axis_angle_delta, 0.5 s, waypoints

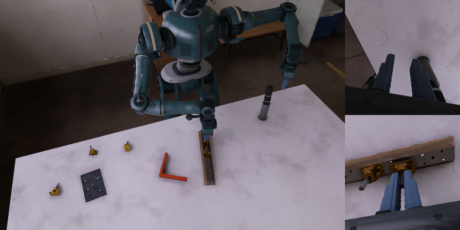R 425 -63 78, 0 0 -100, -96 27 0, 7. L 301 419 174, 0 -1 -100, 87 -50 1, 25. Base. Camera 1199 -412 1123, -67 16 -72, 29 96 -5

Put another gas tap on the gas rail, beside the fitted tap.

right position: 0.0 -0.2 -0.5; rotation: -0.93 -0.35 -0.01 0.7; gripper: 0.0
left position: -0.1 0.0 0.0; rotation: 0.41 0.03 0.91 0.1
base: 0.0 0.0 0.0
